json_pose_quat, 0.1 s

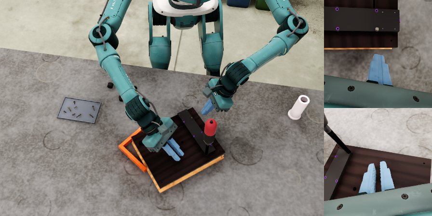R 710 -140 843, 49 57 -66, 75 -66 0, 11. L 537 -17 817, 7 -41 -91, -98 -19 1, 0. Base. Camera 1154 -239 1830, -54 6 -84, 10 100 0
{"right": {"position": [0.710, -0.140, 0.843], "rotation": [0.171, -0.830, -0.376, -0.375], "gripper": 0.011}, "left": {"position": [0.537, -0.017, 0.817], "rotation": [0.139, 0.756, -0.620, 0.160], "gripper": 0.000}, "base": [0.000, 0.000, 0.000]}

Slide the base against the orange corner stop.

{"right": {"position": [0.711, -0.140, 0.843]}, "left": {"position": [0.537, -0.018, 0.812], "rotation": [0.138, 0.756, -0.619, 0.160]}}
